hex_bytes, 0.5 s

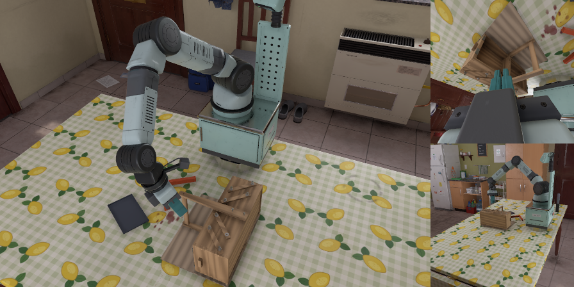R -112 766 622, 40 92 4, -50 19 85, 6. Camera 1735, -1 64 76, 100 2 0

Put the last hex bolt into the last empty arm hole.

69C44F9D97654E3A5EFFF
